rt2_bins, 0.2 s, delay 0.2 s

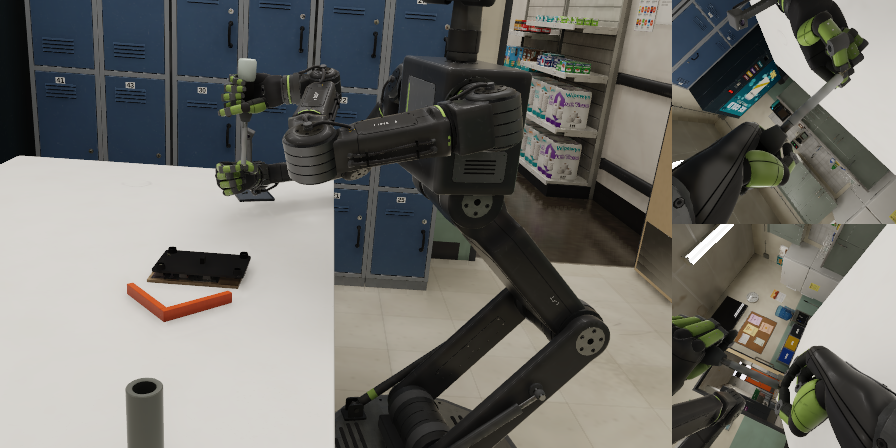R 437 -114 162, -29 91 28, 95 31 -1, 0, tips 17 40 106, 19 53 108, 7 45 64, -10 42 58, -22 41 52. L 498 -94 304, 92 40 -5, -38 90 19, 0, tips 35 -63 103, 19 -37 69, 5 -36 70, -9 -30 67, -21 -29 66. Base. Camera 553 1269 507, -22 -92 -31, -98 21 7

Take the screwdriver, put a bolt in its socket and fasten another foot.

0 128 128 128 128 128 128 255 128 128 128 128 128 128 128 128 128 128 128 128 128 128 128 127 129 128 128 128 128 255 128 128 128 128 128 128 128 128 128 128 128 128 128 128 128 128 128 128
